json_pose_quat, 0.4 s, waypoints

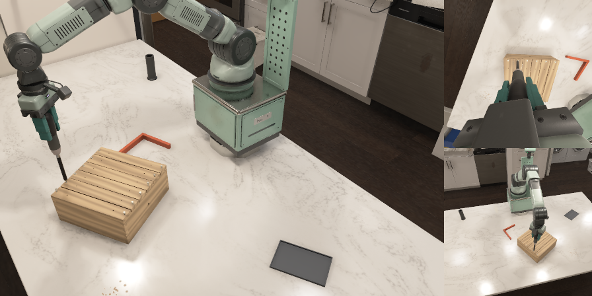R 602 -45 290, -1 1 -100, -73 -69 0, 34. Camera 762 914 913, -48 -62 -62, -79 61 0
{"arm": {"position": [0.602, -0.045, 0.290], "rotation": [0.004, -0.918, 0.396, 0.005], "gripper": 0.034}}

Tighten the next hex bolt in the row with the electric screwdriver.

{"arm": {"position": [0.601, -0.048, 0.289], "rotation": [0.003, -0.918, 0.397, 0.005], "gripper": 0.000}}
